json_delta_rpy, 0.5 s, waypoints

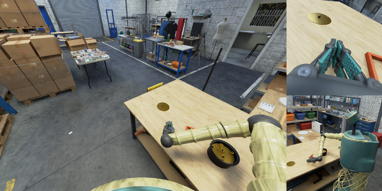R 691 -216 58, 86 -30 -41, -33 -95 0, 2. Base. Camera 137 2 808, 79 2 -61, 3 -100 0

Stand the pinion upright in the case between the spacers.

{"arm": {"position": {"x": -28.9, "y": -46.6, "z": 49.1}, "rotation": {"roll": 4.6, "pitch": 13.3, "yaw": 30.5}, "grip": 0.00}}
